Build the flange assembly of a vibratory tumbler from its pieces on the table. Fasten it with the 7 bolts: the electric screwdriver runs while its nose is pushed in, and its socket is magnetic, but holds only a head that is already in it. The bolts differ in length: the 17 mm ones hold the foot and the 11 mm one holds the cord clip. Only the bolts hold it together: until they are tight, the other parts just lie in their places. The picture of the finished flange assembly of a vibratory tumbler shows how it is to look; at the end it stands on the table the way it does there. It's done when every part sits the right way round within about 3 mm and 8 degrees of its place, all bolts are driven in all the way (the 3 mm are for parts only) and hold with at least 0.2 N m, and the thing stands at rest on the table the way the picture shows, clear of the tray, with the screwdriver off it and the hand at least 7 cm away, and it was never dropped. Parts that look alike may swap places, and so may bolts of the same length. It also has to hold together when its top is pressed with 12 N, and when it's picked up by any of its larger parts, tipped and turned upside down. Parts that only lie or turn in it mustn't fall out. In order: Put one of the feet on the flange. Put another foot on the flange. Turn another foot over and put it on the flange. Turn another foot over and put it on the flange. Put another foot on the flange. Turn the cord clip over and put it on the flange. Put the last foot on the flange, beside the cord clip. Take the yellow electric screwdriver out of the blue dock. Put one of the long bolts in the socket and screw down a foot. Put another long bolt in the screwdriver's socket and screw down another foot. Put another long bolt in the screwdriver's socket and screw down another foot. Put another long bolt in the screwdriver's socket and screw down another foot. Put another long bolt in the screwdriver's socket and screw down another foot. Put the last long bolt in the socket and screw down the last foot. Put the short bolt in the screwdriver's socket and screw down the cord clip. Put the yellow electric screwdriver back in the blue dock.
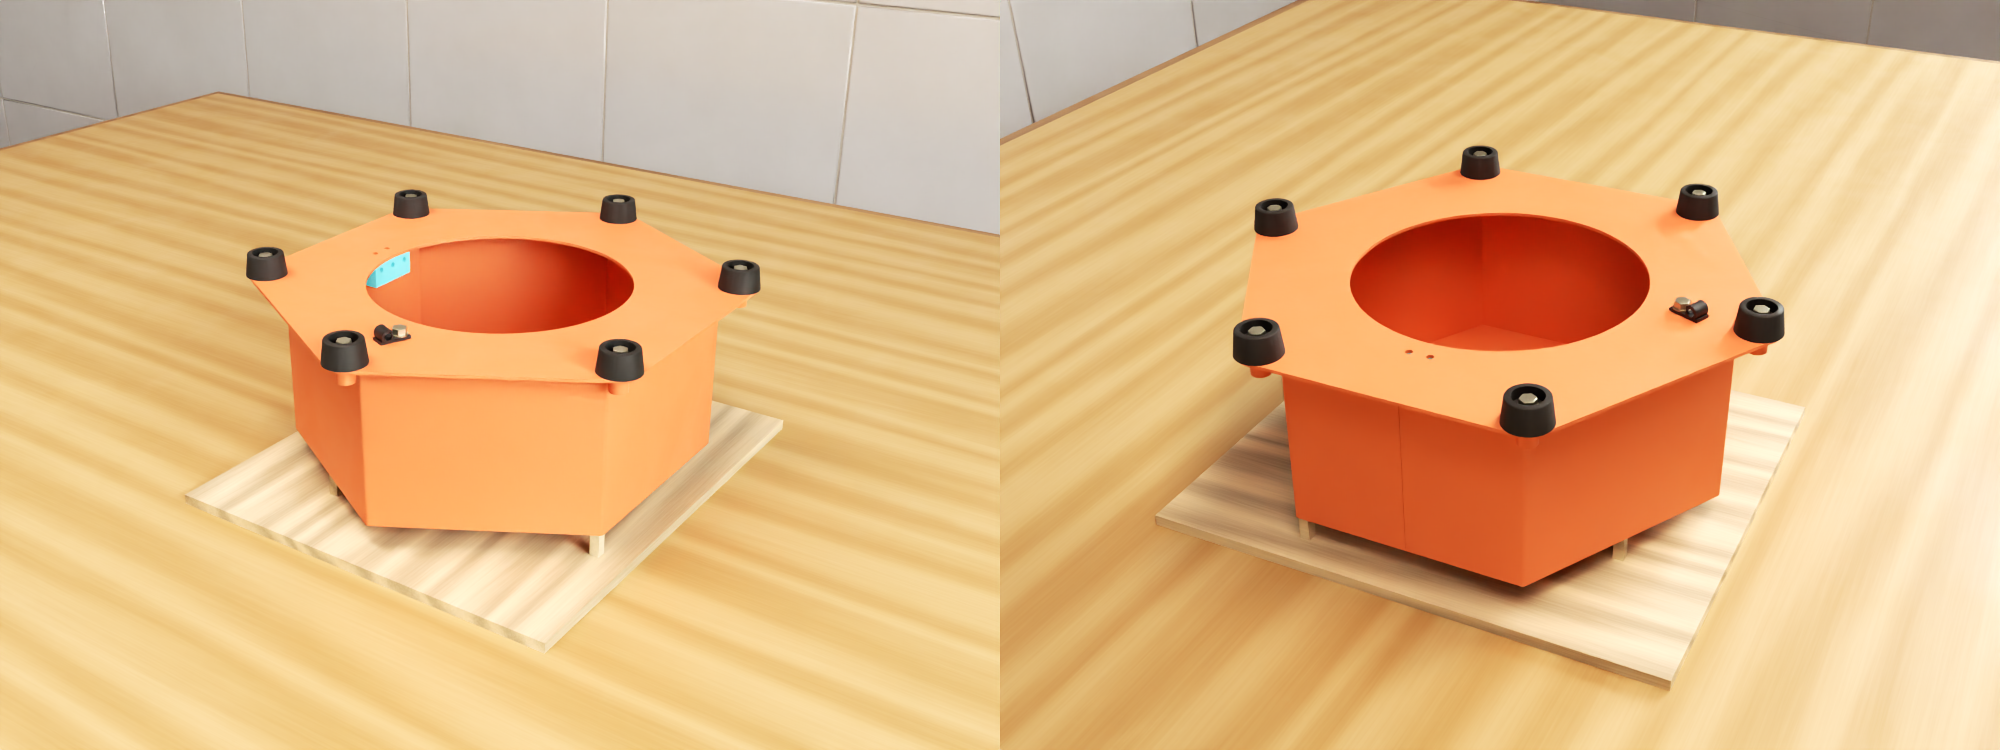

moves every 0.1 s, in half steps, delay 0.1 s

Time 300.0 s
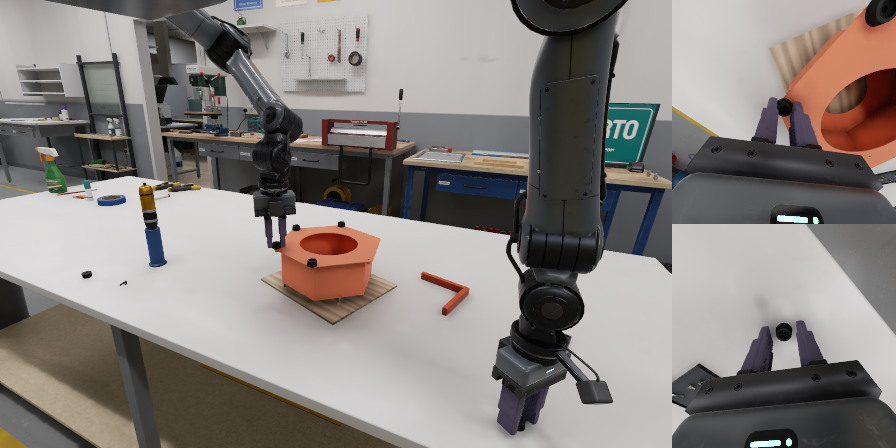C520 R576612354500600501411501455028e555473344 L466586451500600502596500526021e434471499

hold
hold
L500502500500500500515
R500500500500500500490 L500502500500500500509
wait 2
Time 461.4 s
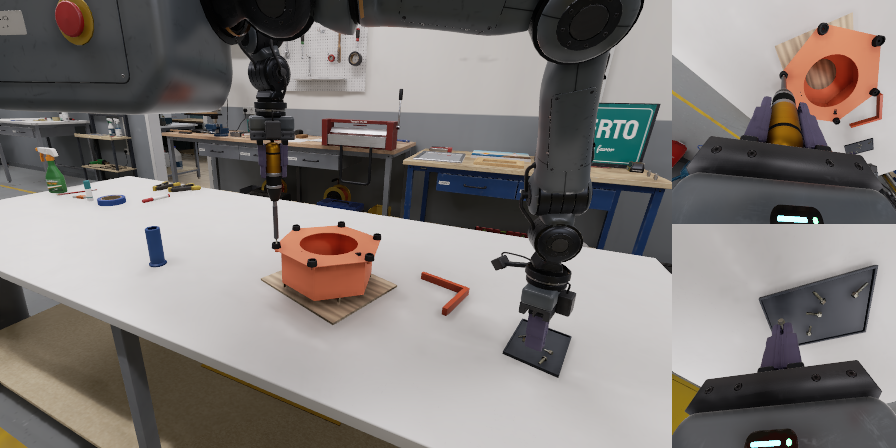C520 R600606386504600495568501573003e570476363 L466542452499600502597500526036e408437476

hold
L500496502
hold
L500498500
L498502500
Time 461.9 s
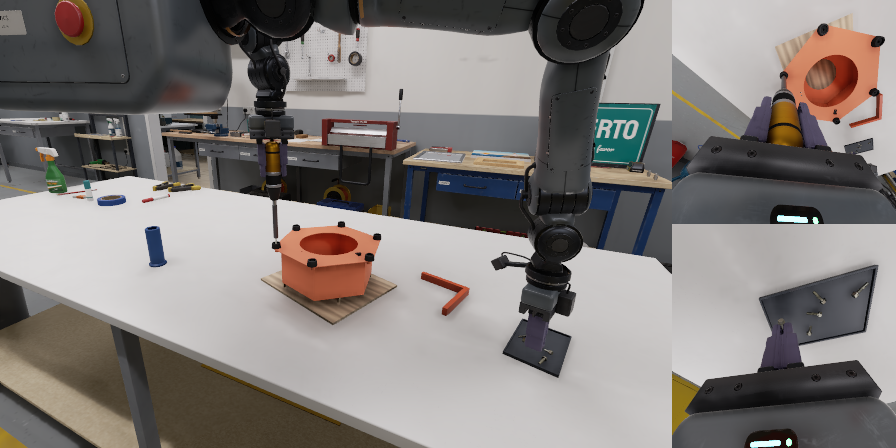C520 R600606386504600495568501573003e570476363 L466542452499600502597500526036e408436476

L500504500
L500504500
hold
hold
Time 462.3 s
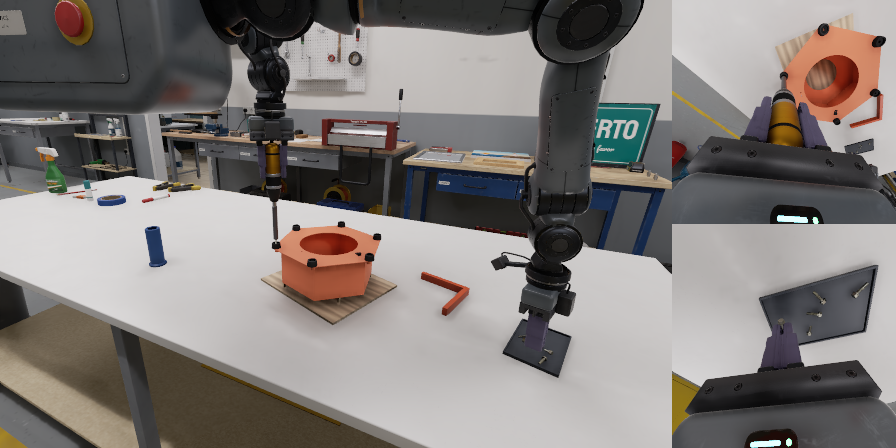C520 R600606386504600495568501573003e570476363 L466543452499600502597500526036e408437476

hold
hold
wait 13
L502502500
L502506500
